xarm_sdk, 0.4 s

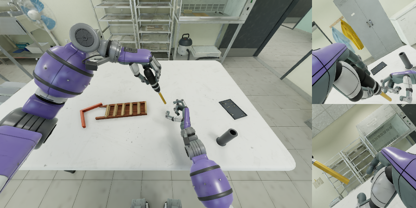R 495 -70 893, 65 76 -8, 73 -58 37, 29, tips 16 17 107, 16 77 108, 6 43 74, -10 40 66. L 490 14 1065, 3 -43 -90, -10 90 -43, 22, tips 15 -25 125, 24 -62 125, 6 -61 126, -10 -43 56. Base. Head 0 50. Camera 164 0 1308, 64 0 -77, 0 -100 0
right.set_servo_cartesian([494.9, -69.5, 893.3, 102.5, -67.8, 127.9])
right.set_gripper_position(253)
right.move_thumb(15.7, 16.7, 106.9)
right.move_index(15.9, 77.3, 108.0)
right.move_middle(6.3, 43.2, 74.0)
right.move_ring(-9.8, 40.3, 65.9)
left.set_servo_cartesian([490.5, 13.6, 1065.4, -154.8, -0.9, -173.8])
left.set_gripper_position(195)
left.move_thumb(14.9, -24.5, 124.7)
left.move_index(23.7, -62.1, 125.1)
left.move_middle(5.7, -60.9, 125.7)
left.move_ring(-9.8, -43.1, 55.6)
base.move(0.0, 0.0, 0.0)
head.move(0.0, 50.0)

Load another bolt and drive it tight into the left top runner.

right.set_servo_cartesian([498.0, -84.8, 888.7, 108.4, -68.1, 121.4])
right.set_gripper_position(143)
right.move_thumb(17.7, 27.7, 106.9)
right.move_index(17.9, 66.3, 108.0)
right.move_middle(6.3, 43.2, 73.9)
right.move_ring(-9.8, 40.3, 66.0)
left.set_servo_cartesian([494.5, 14.6, 1079.4, -154.7, -0.9, -173.9])
left.set_gripper_position(60)
left.move_thumb(16.5, -47.0, 118.6)
left.move_index(21.4, -52.0, 121.3)
left.move_middle(5.8, -49.0, 119.8)
left.move_ring(-9.8, -43.1, 55.7)
